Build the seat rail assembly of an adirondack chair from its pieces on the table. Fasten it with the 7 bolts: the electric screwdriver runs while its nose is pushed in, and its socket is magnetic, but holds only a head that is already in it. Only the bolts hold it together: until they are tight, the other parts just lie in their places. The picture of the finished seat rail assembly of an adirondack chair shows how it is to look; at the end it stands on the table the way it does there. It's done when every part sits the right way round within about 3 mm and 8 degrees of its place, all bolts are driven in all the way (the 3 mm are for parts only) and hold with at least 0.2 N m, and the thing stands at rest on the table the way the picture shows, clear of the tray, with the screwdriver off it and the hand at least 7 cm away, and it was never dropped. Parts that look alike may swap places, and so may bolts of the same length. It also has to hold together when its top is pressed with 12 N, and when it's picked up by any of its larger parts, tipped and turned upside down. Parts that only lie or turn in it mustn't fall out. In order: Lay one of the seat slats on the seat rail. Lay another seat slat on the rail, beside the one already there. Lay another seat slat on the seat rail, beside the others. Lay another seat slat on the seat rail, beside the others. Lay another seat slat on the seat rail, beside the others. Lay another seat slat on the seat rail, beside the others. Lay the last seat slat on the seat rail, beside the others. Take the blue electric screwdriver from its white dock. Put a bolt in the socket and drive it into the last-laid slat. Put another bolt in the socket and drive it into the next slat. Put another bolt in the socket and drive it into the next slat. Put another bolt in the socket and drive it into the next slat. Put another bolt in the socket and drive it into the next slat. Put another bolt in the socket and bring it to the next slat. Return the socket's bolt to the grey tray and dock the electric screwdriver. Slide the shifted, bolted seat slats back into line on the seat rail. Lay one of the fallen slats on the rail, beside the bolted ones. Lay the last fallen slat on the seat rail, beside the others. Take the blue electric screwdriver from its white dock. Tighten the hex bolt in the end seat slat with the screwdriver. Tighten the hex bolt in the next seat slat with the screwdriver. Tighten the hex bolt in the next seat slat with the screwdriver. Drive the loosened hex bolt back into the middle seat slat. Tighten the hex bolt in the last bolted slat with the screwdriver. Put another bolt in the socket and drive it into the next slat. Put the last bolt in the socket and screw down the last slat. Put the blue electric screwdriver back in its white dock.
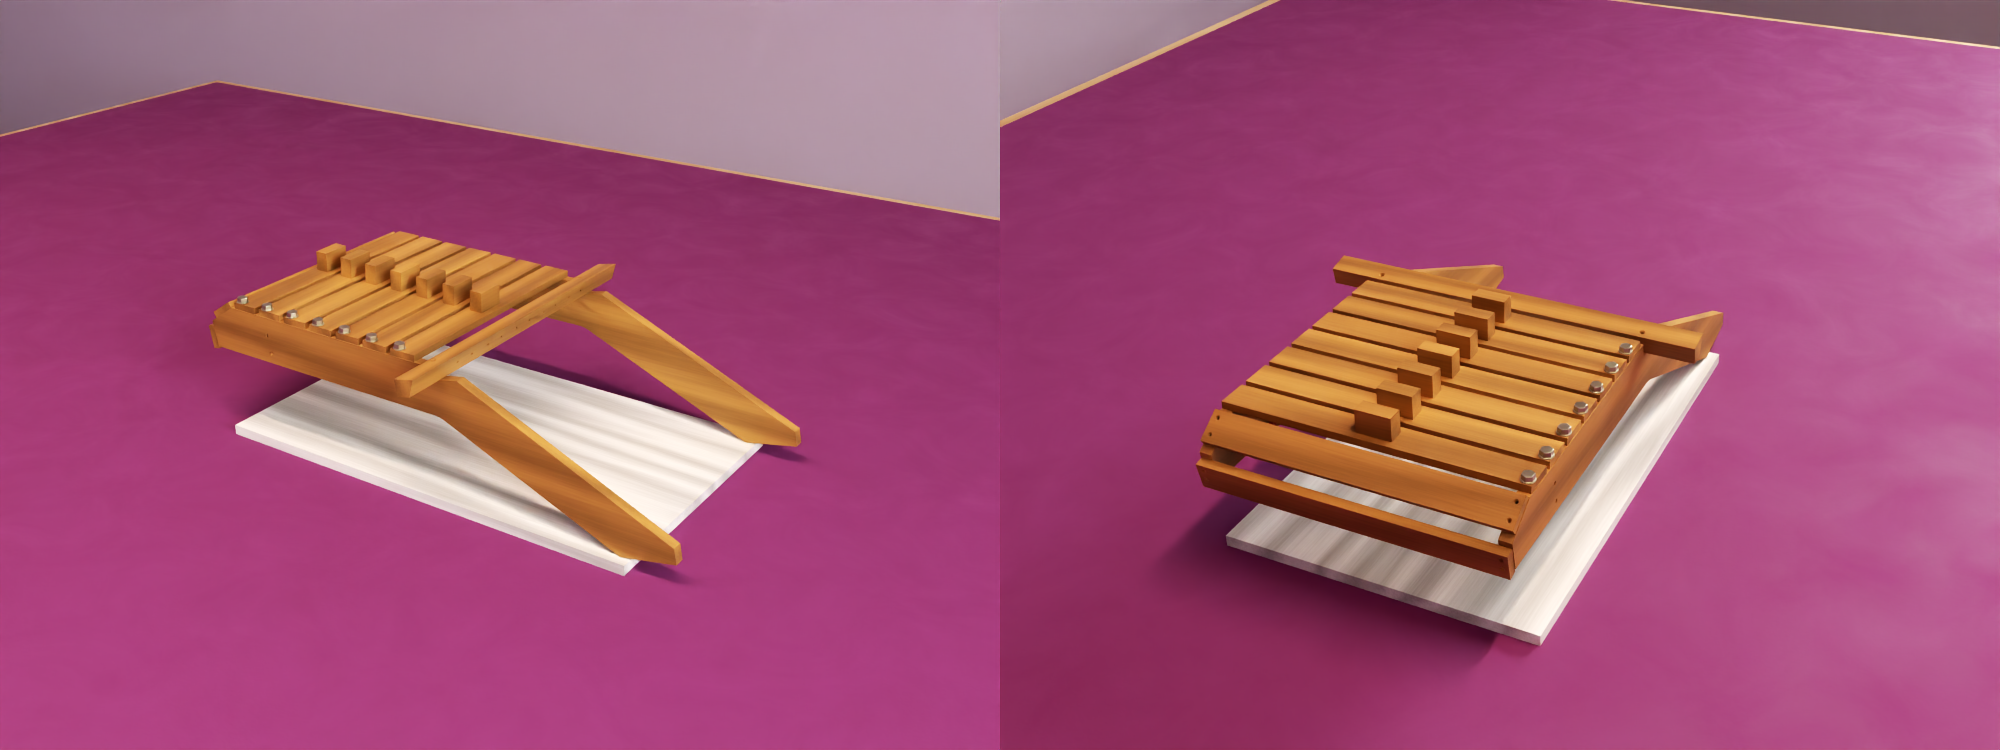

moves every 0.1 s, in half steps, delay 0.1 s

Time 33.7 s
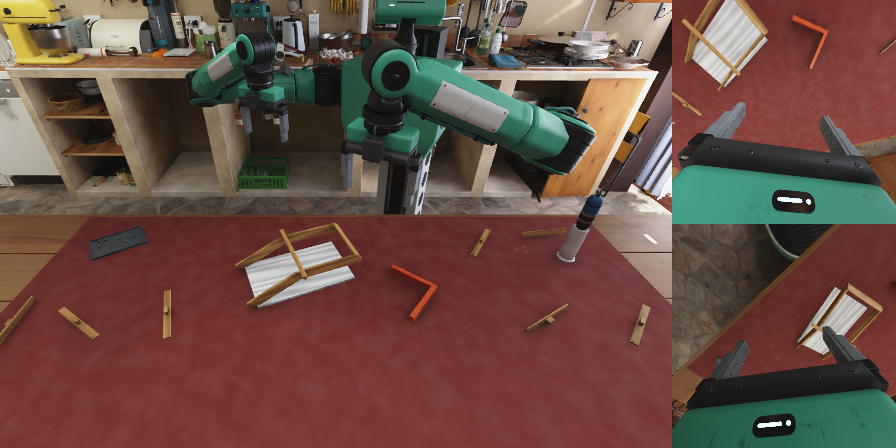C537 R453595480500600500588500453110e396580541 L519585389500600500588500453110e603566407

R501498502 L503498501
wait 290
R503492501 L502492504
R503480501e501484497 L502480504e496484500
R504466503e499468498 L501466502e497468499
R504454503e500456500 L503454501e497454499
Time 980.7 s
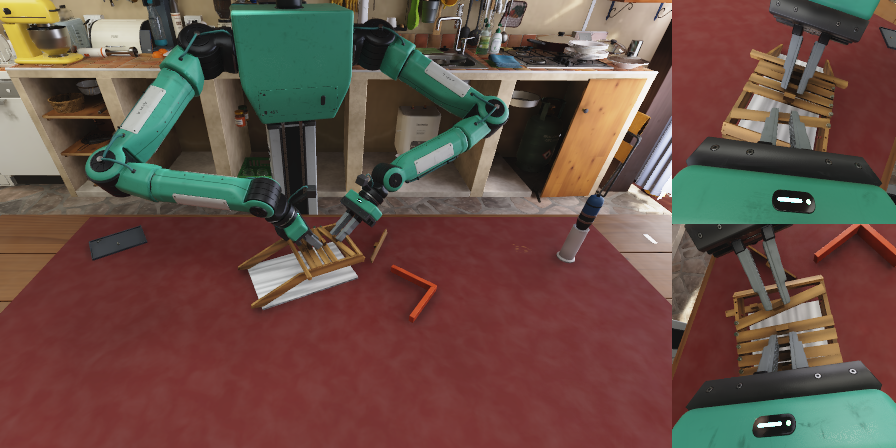C537 R488650433553581524541500409016e369601440 L500650438435559453442500581017e612591511

R505502502500500500500
hold
hold
hold
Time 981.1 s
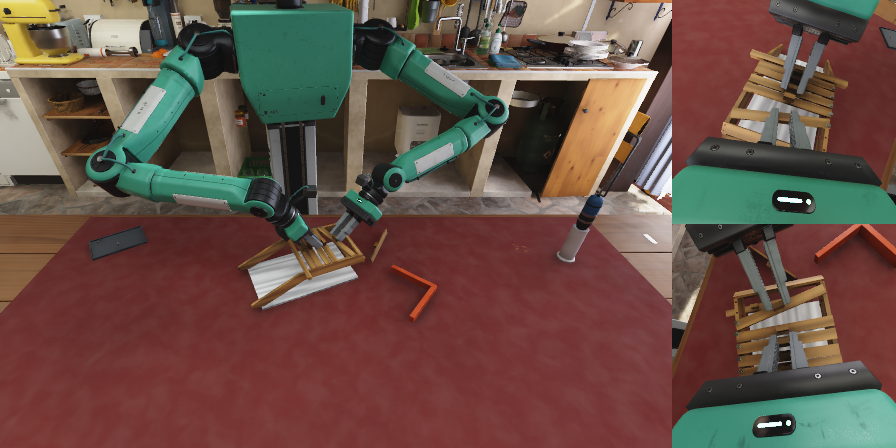C537 R489650433553581524542500409016e369601440 L500650438435559453442500581017e612591511

hold
hold
hold
hold
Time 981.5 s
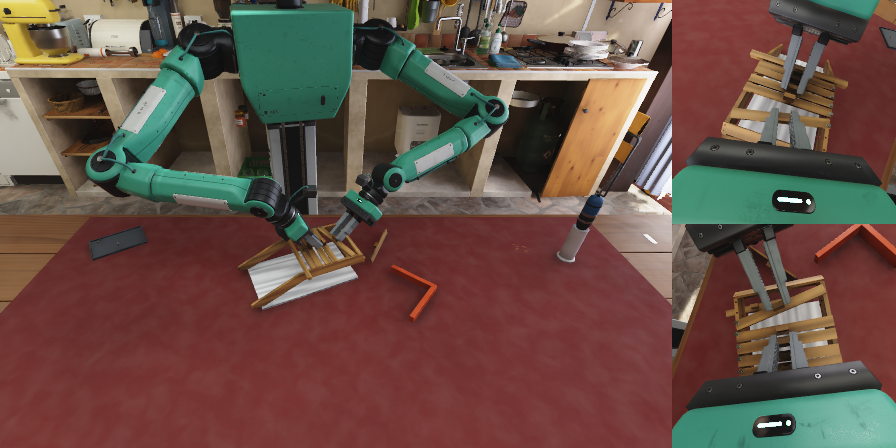C537 R489650433553581524542500409016e369601440 L500650438435559453442500581017e612591511

hold
hold
hold
hold
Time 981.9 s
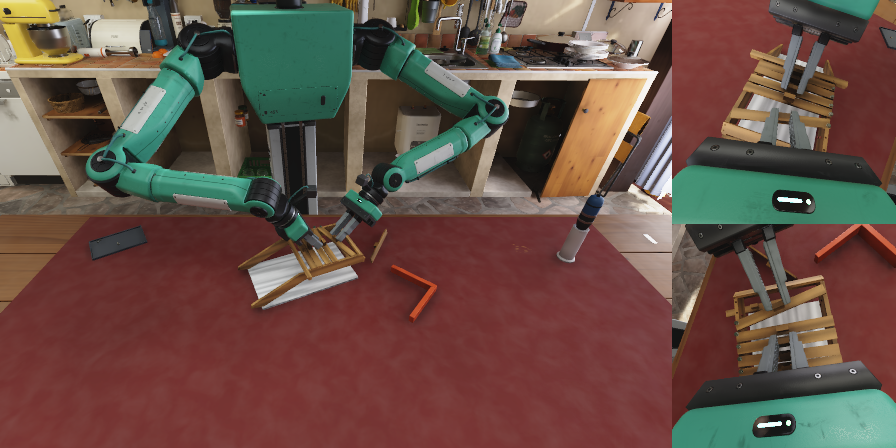C537 R489650433553581524542500409016e369601440 L500650438435559453442500581017e612591511

hold
hold
hold
hold
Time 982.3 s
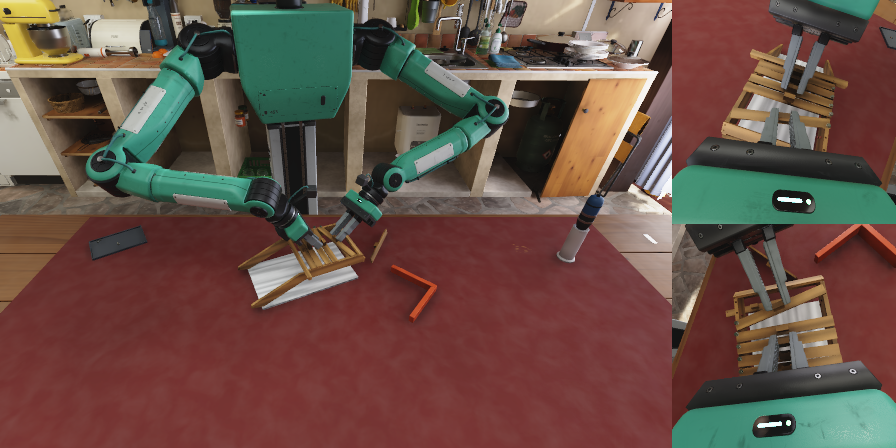C537 R489650433553581524542500409016e369601440 L500650438435559453442500581017e612591511

hold
hold
hold
hold
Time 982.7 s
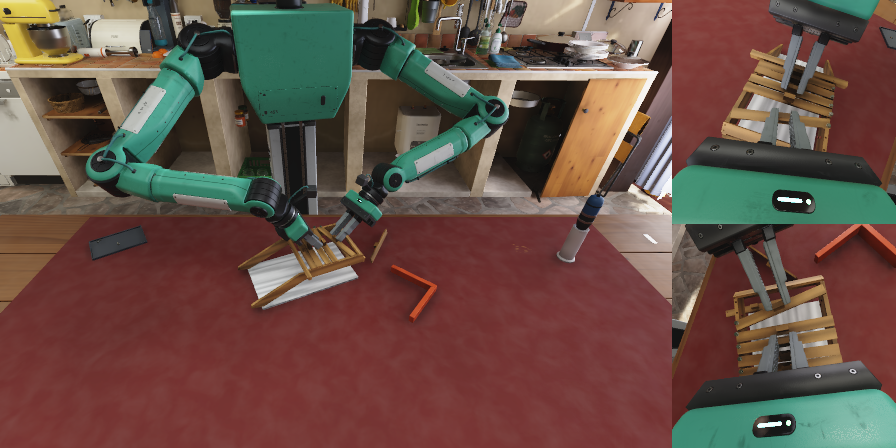C537 R489650433553581524542500409016e369601440 L500650438435559453442500581017e612591511

hold
hold
hold
hold
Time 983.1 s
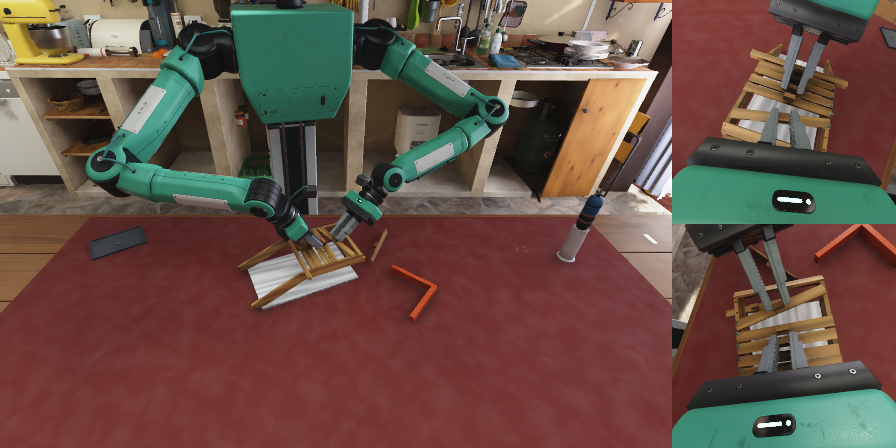C537 R489650433553581524542500409016e369601440 L500650438435559453442500581017e612591511

hold
hold
hold
hold
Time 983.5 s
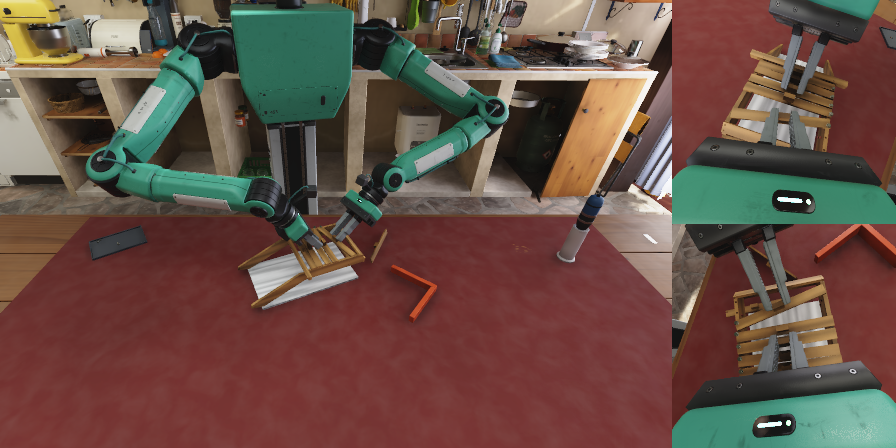C537 R489650433553581524542500409016e369601440 L500650438435559453442500581017e612591511

hold
hold
hold
hold
